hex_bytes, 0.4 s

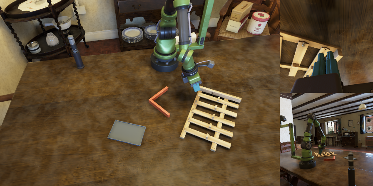R 248 685 638, 38 92 5, -15 1 99, 6. Camera 1508, -3 74 67, 100 4 0

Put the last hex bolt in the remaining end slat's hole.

8217F692183C777873FF9
